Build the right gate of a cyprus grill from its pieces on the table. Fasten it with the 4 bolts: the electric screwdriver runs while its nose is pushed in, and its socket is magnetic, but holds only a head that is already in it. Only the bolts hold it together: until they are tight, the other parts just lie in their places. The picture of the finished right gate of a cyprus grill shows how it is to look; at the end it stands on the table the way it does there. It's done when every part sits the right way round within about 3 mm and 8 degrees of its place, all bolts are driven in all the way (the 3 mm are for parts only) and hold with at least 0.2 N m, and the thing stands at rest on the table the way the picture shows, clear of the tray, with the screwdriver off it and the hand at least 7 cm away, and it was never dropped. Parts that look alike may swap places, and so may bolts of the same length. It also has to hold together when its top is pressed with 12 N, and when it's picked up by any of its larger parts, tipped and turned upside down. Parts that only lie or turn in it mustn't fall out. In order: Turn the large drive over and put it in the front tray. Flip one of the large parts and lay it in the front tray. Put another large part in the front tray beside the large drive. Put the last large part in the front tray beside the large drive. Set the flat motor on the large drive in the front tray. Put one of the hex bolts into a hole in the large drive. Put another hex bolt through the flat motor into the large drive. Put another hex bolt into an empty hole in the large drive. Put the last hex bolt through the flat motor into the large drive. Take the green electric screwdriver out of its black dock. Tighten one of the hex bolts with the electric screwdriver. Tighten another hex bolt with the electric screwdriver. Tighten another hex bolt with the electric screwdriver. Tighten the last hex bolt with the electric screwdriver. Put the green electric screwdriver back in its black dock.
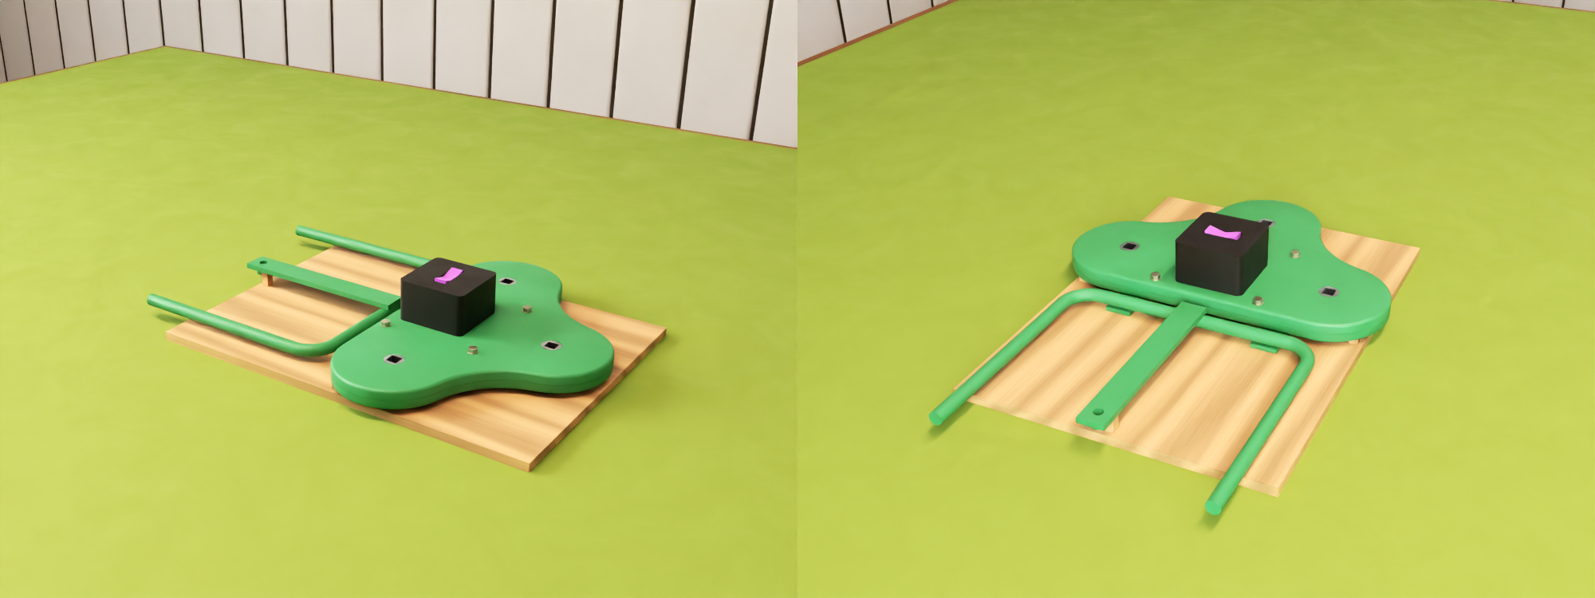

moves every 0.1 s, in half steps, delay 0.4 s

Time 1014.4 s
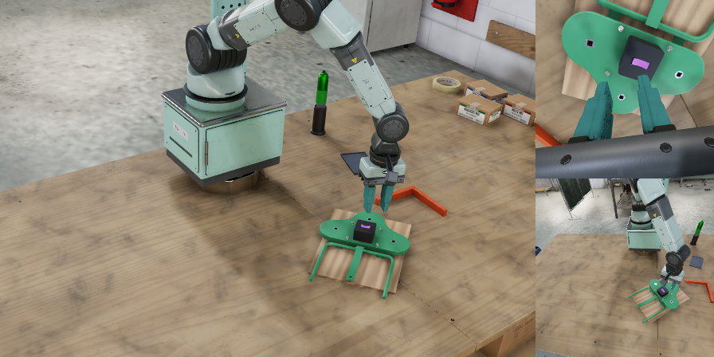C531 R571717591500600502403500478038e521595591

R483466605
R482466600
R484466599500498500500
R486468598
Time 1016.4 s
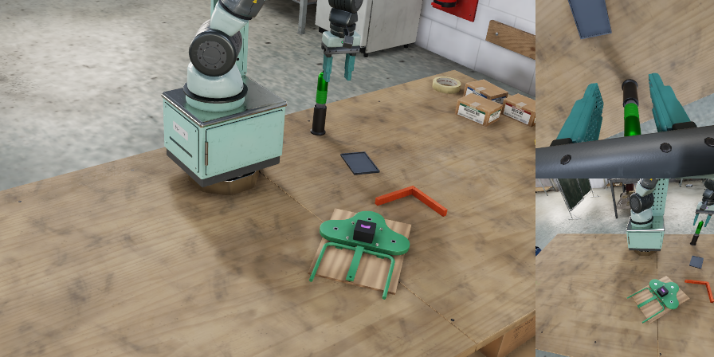C531 R554681700500600501403500474052e518566652

R488532565
R491530544
R496518519
R499506506
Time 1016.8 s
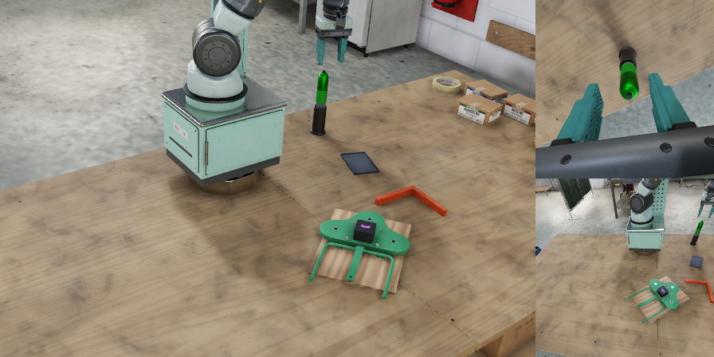C531 R551679721500600500404500473052e521568663

hold
R500500500
hold
hold
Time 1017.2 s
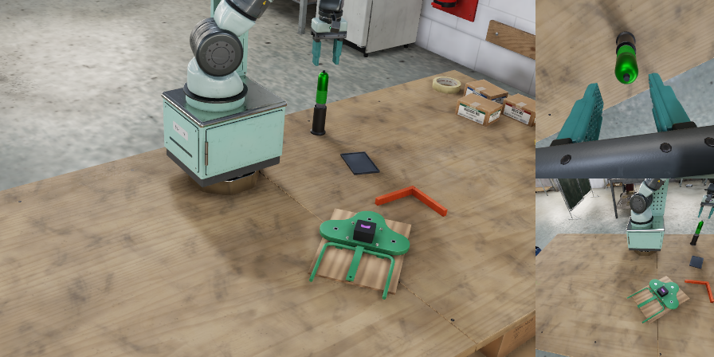C531 R549684729500600500404500473052e525573670

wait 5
R499512498
R498532497
R497554495
R494572494
R495576496
R497570499
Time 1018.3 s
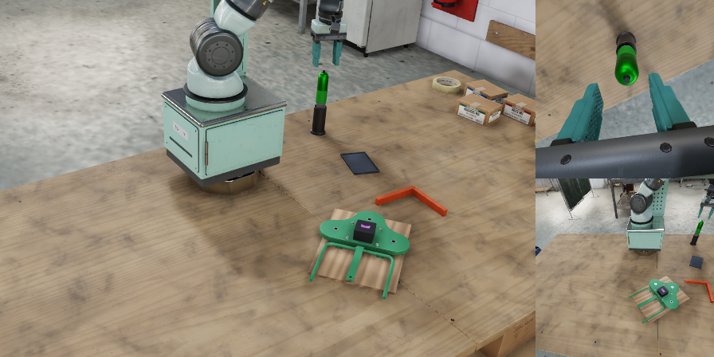C531 R549685729500600501404500473052e526573671

R500554500
R500540500
R500526500
R498518501
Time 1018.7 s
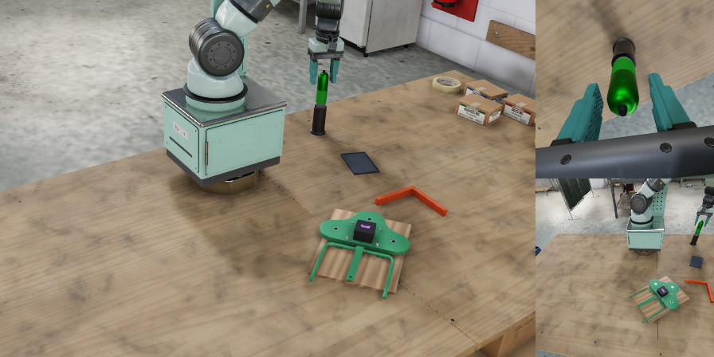C531 R548700728500600501404500473052e531579676

R501512502
R501506502
hold
hold
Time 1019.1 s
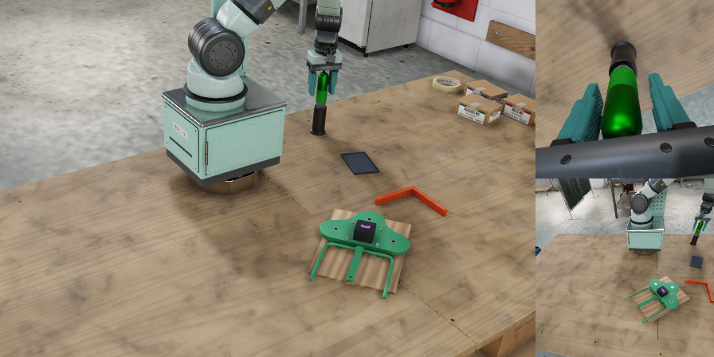C531 R548708728500600501404500473052e534584680

R500500500500500500460
R500500500500500500460
R500500500500500500460
R500500500500500500460
R497500499498498501468
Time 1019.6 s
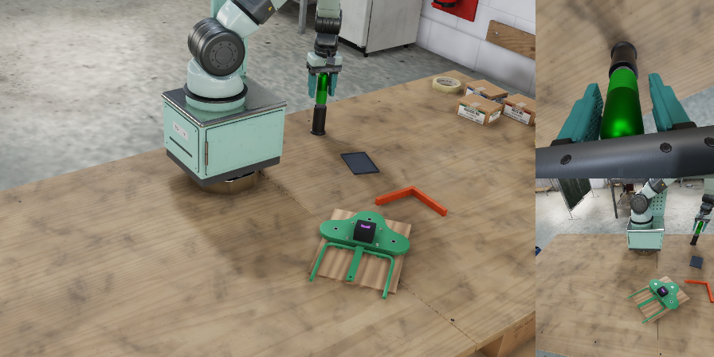C531 R548709728500600501404500473052e535585681

hold
hold
R497500499501500502500
hold
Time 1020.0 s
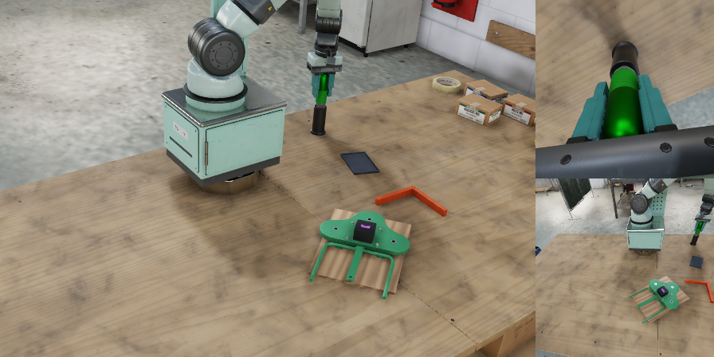C531 R549709728501600501404501473032e535585681

hold
hold
hold
hold
hold
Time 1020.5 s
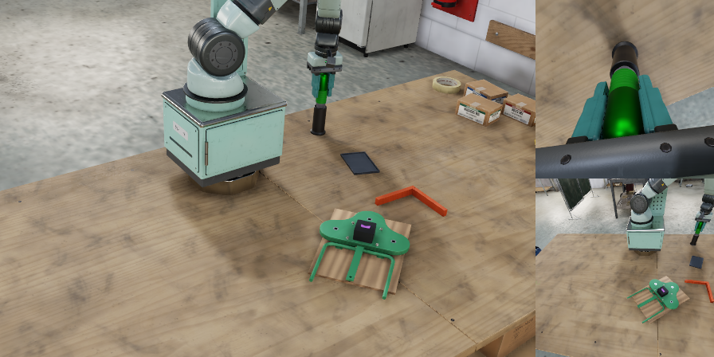C531 R549709728500600501404501472032e535585681

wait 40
R497490499
R497472499
R497454499
R500444500
R501442502
R501444502
R502446499e473472482
R502446492500502500500
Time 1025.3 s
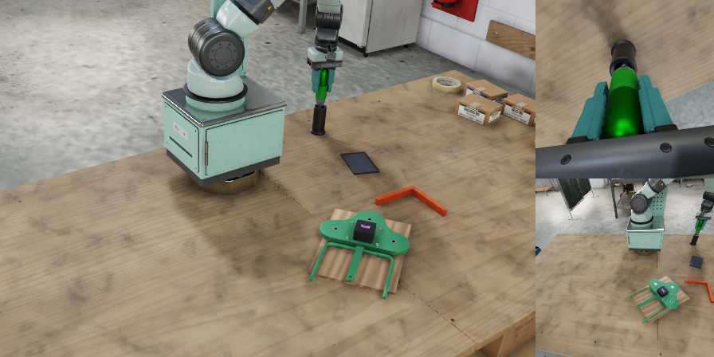C531 R548704728500600501404500472032e533582678

R502450482500506500500
R503456469500512500500
R507460452500518500500
R508466432500522500500
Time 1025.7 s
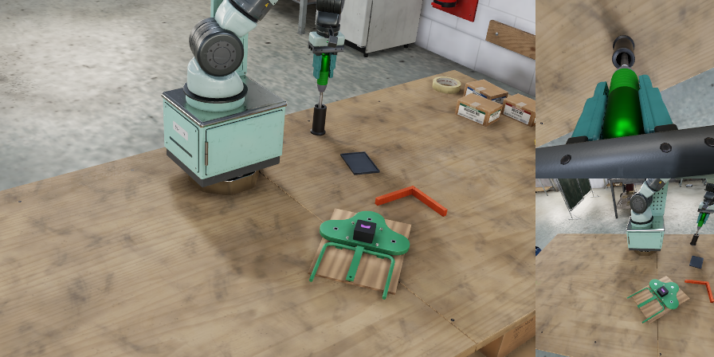C531 R548692728500600501404500472032e528576673

R512480413498524501500
R517490398498528501500
R519498394500530500500
R520504393500532500500
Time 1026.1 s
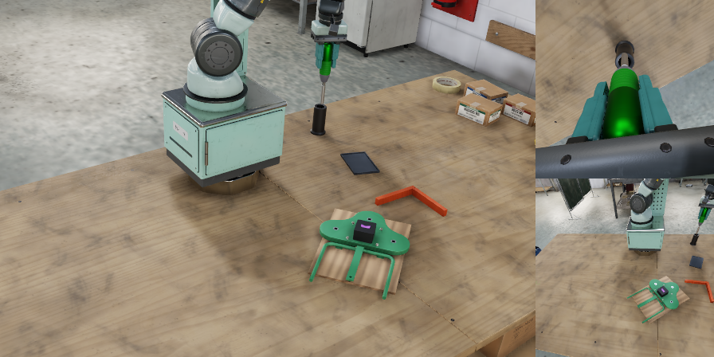C531 R549683722500600501402500481032e522569667

R520504396500530500500
R522502395500530500500
R523500396500530500500
R523502396498530501500
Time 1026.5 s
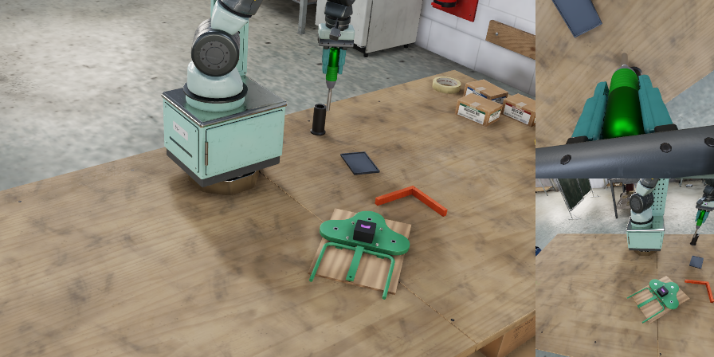C531 R552680701500600501400500500032e515564656

R520502396500530500500
R517504395499532498500
R512506394499532498500
R503504395500530500500
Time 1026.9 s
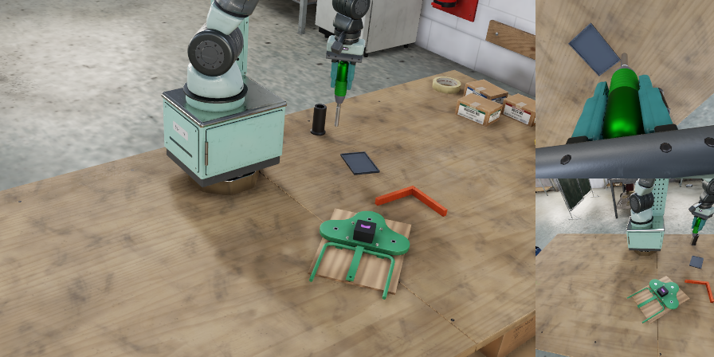C531 R557681679500600502403500523032e511562648

R494502393500530500500
R492502390498530501500
R492504393500530500500
R492506390500530500500
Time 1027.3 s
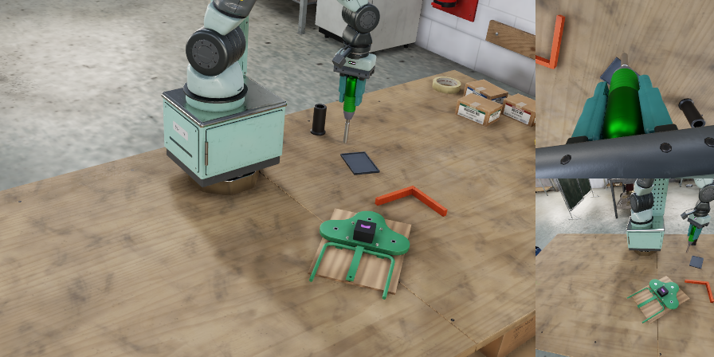C531 R561682657501600501411500545032e509562640

R493506395500530500500
R493504395498532501500
R494502393499532498500
R497504394499530498500
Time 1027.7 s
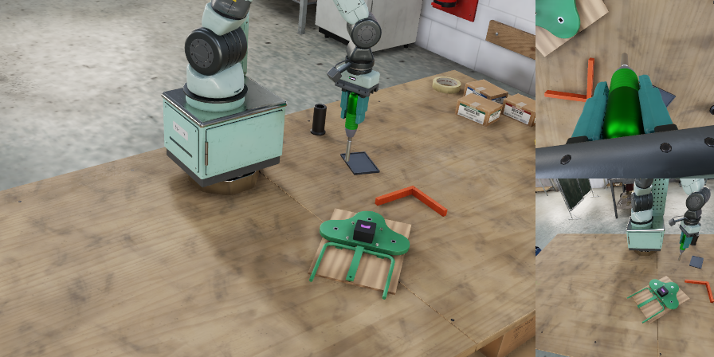C531 R559683633501600502423499563032e506562632

R499508393500530500500
R500514395500530500500
R499520405500528500500
R501528418498526501500
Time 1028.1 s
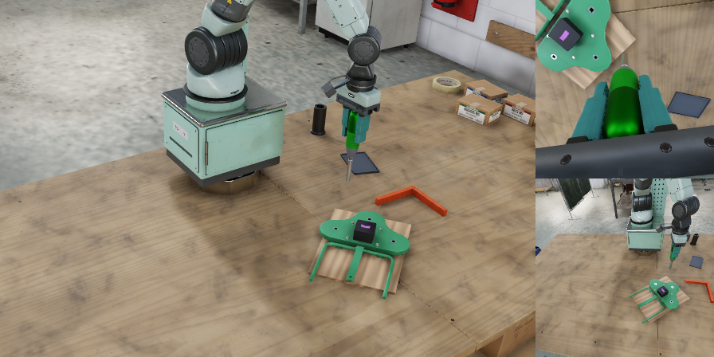C531 R558685611501600501439500579032e506564624

R500534445498518501500
R498534472
R499524491
hold
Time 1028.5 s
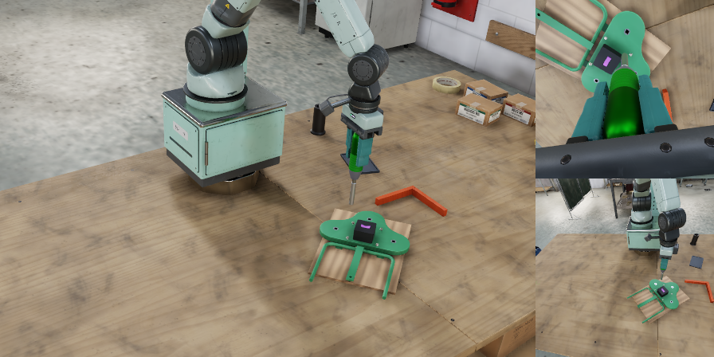C531 R557688589502600502458499591032e507569613

R500502500
hold
hold
hold
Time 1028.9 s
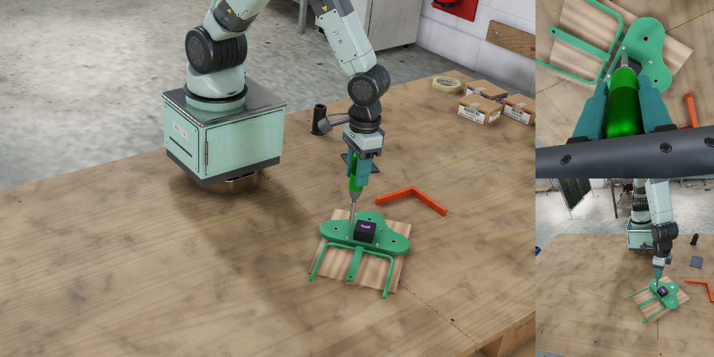C531 R557695581501600501465500594032e511574608

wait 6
R497510499
R494528499
R494538499
R497534499
R500528500
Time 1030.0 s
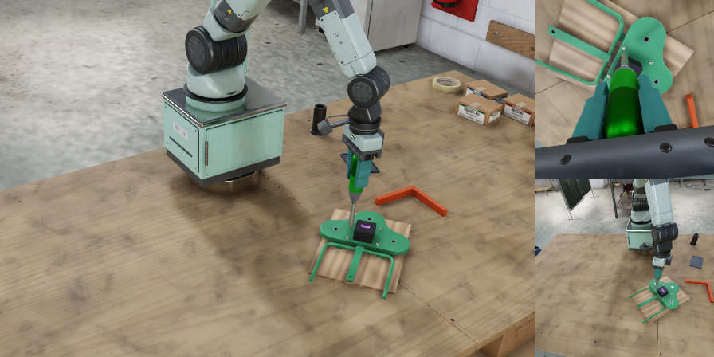C531 R557695581501600501465500594032e511574608

R502524499
R500520500
R501516502
R501508502
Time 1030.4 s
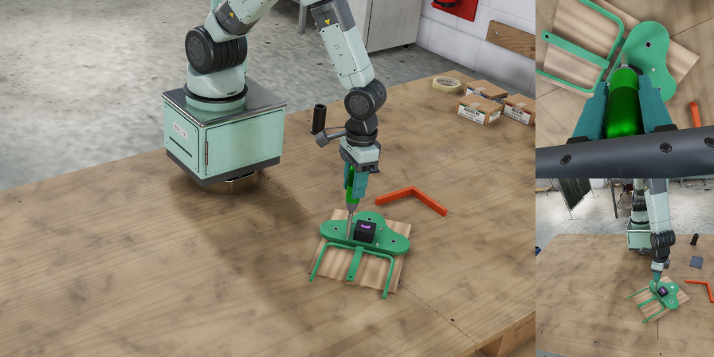C531 R556703581501600501465500594032e514578605

hold
R500508500501500497500
R498510501
hold
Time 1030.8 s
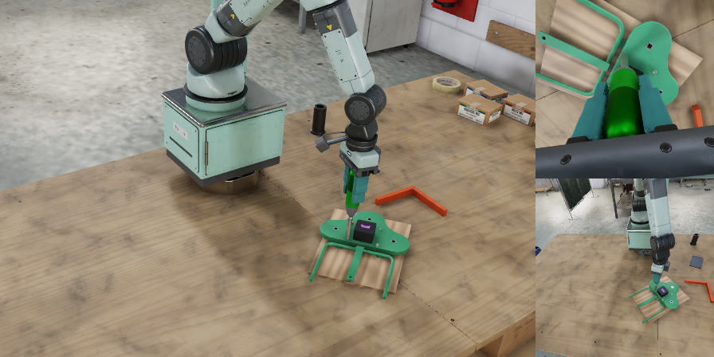C531 R557705581501600501465500594032e516579604

R501510502
hold
hold
hold
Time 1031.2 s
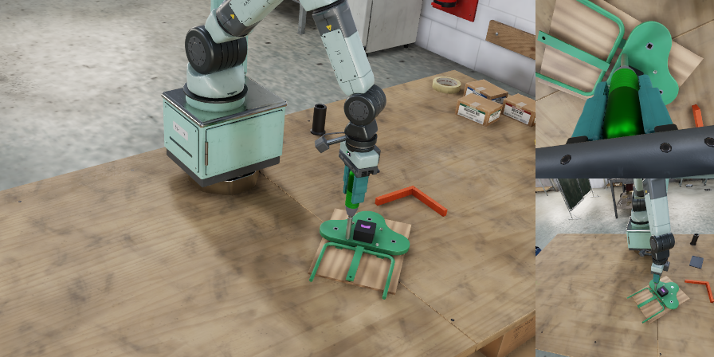C531 R556705581501600501465500594032e516580603

hold
R501510502
hold
hold
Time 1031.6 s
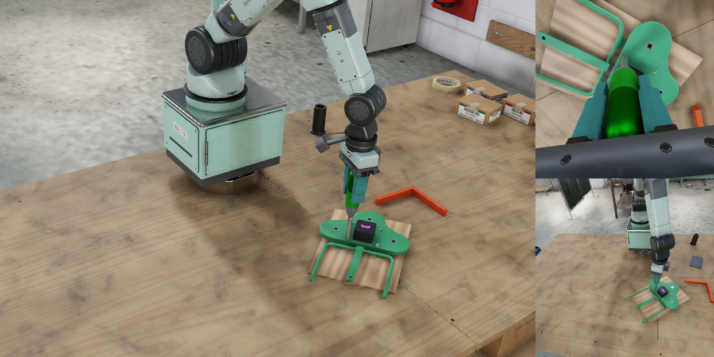C531 R557706581501600501465500594032e516580604

R500510500
hold
hold
R501510502
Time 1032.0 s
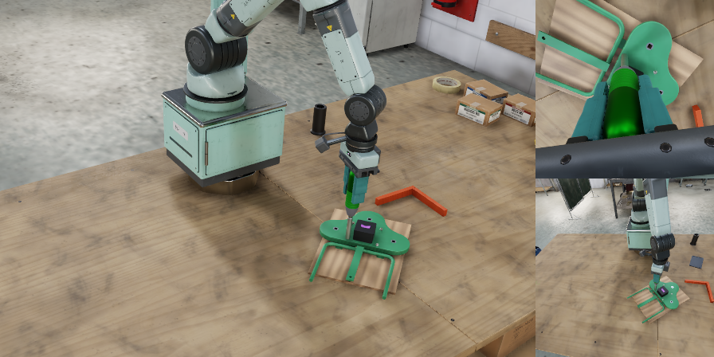C531 R557706581501600501465500594032e516580604

hold
hold
hold
R501510502
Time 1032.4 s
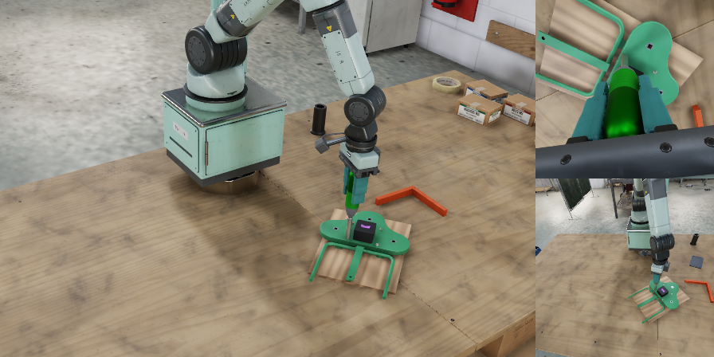C531 R557706581501600501465499594032e516580603

hold
hold
R500510500
hold
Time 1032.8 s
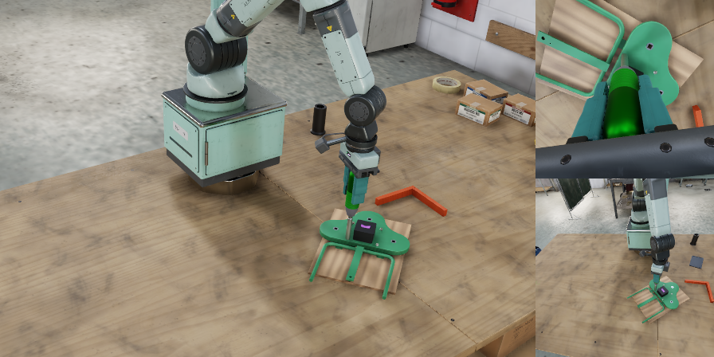C531 R557706581501600501465500594032e516580603

hold
R501510502
hold
hold
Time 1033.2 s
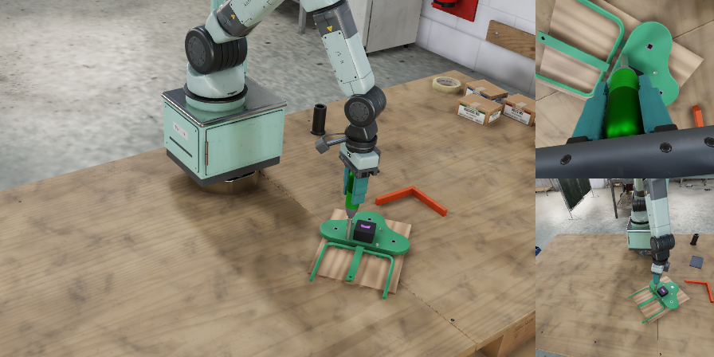C531 R557706581501600501465499594032e516580603

hold
hold
hold
hold
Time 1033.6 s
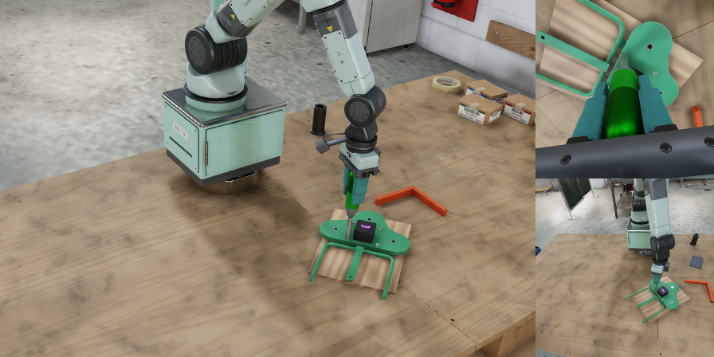C531 R557706581501600501465500594032e516580603

R500512500
hold
hold
hold
hold
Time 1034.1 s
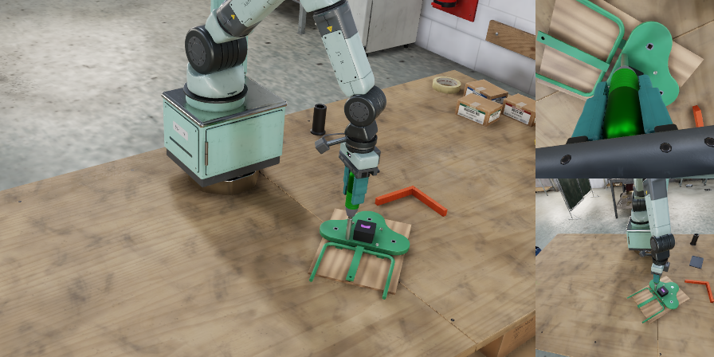C531 R557706581501600501465500594032e516580603

Re492508481
hold
hold
hold
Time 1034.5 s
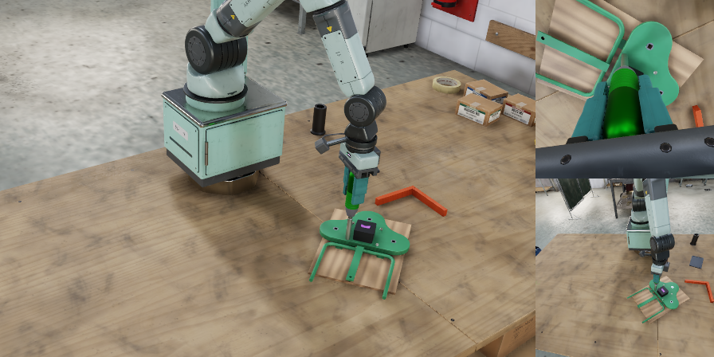C531 R557706581501600501465499594032e516580603

hold
hold
hold
hold
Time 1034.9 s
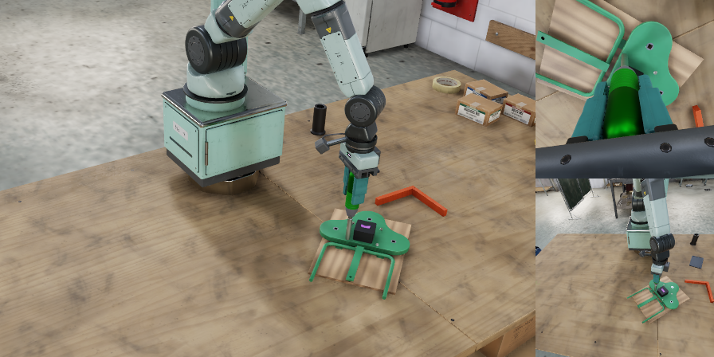C531 R557706581501600501465499594032e514580601

hold
hold
hold
hold
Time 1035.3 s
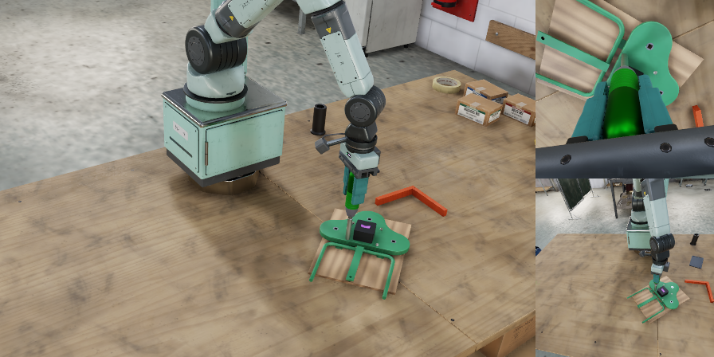C531 R557706581501600501465499594032e514580601

hold
hold
hold
hold
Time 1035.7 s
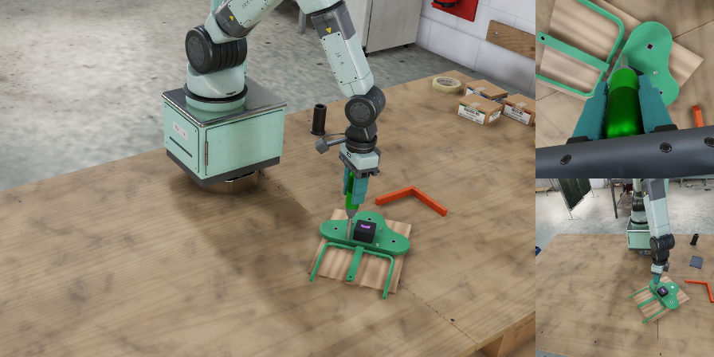C531 R557706581501600501465499594032e514580601

hold
hold
hold
hold
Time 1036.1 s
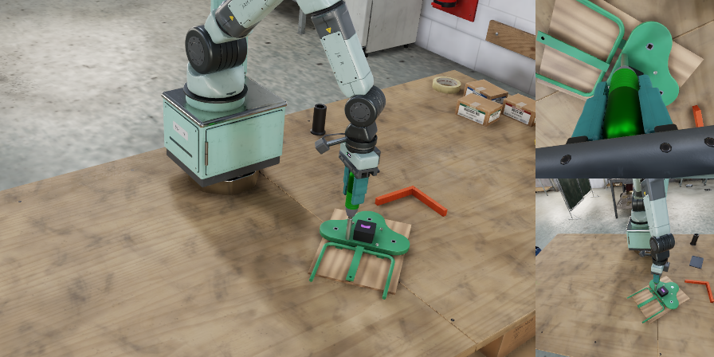C531 R557706581501600501465499594032e514580601

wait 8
R501510502
R501496502
R503478505
R511462524
R518450548
R521452561
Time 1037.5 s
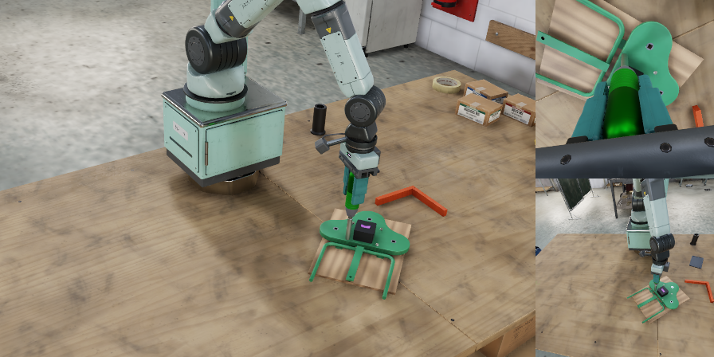C531 R557706581501600501465499594032e514580601

R520460563
R518484548
R511506531
R505512516
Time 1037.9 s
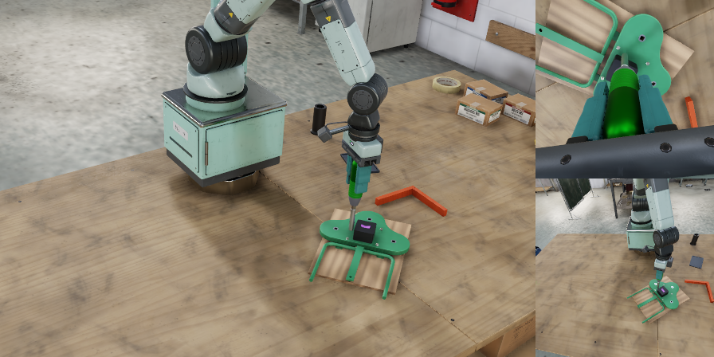C531 R559699586502600501465500594032e512576606

hold
hold
hold
hold
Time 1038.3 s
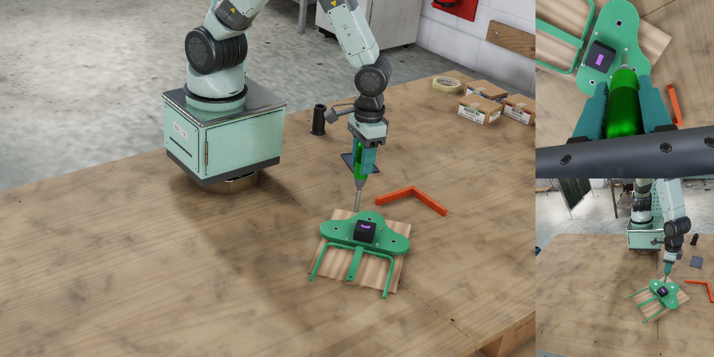C531 R562696596502600501465500594032e514573613

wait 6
R499504498
R495518496
R492528496
R494532499
R498530501
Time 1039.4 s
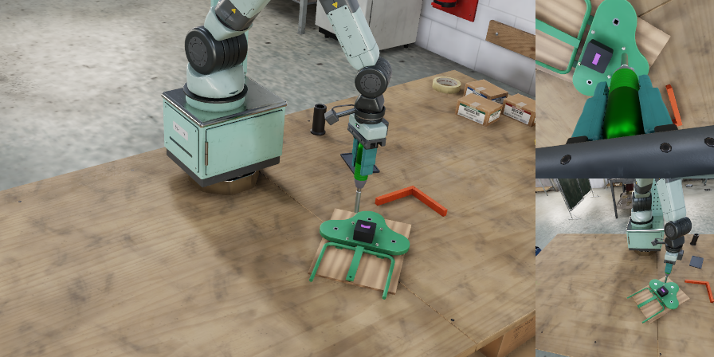C531 R562696597502600501465500594032e514573613

R500526500
R500520500
R500518500
R500512500
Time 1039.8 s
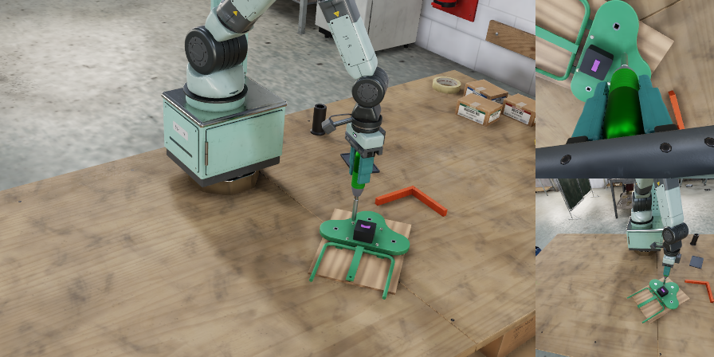C531 R561703596502600501465500594032e517576611

R500506500
hold
R500508500
R500510500
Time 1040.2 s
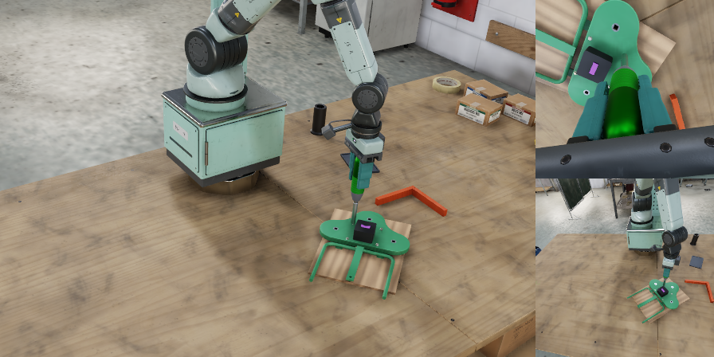C531 R561705596501600501465499594032e519578610

hold
R499510498
hold
hold
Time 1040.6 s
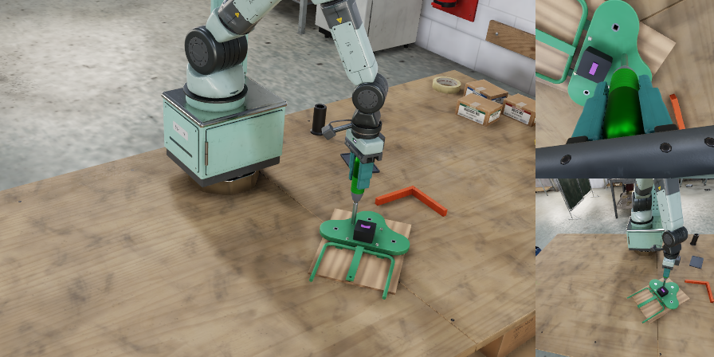C531 R561705596501600501465499594032e519578610

R500510500
hold
hold
hold
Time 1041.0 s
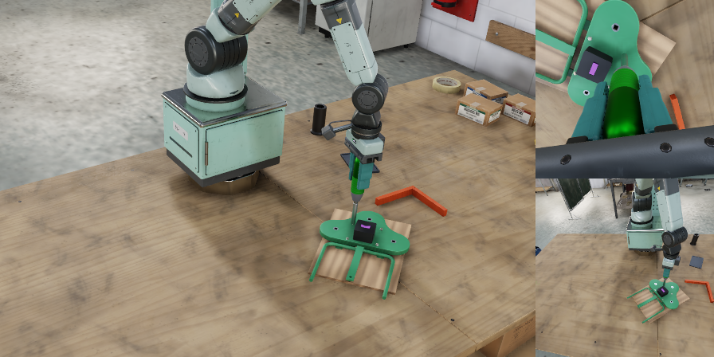C531 R561706596501600502465499594032e519578609

hold
R500510500
hold
hold
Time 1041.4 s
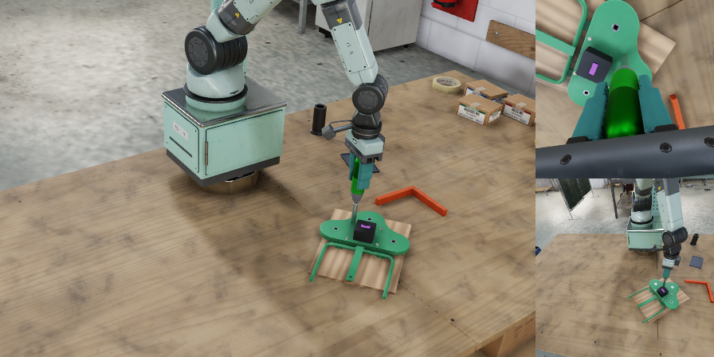C531 R561706596501600501465499594032e519578609

hold
hold
R499510498
hold
